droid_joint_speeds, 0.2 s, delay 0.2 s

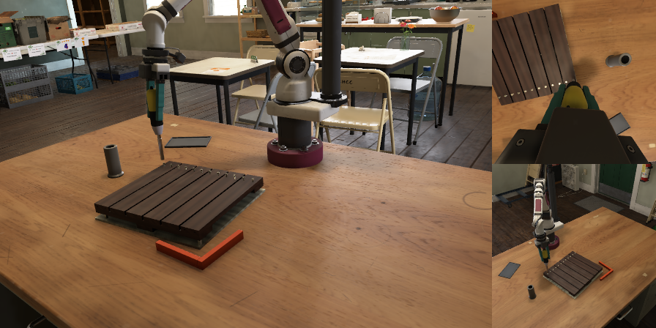R joints 39 17 108 -8 55 -48, 323 -237 195, 17 -3 -98, -17 -98 0, 33. Camera 1049 673 506, -71 -59 -38, -62 78 -7

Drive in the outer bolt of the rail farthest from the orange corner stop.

[0.00, 0.00, 0.00, 0.00, 0.00, 0.00, 1.00]
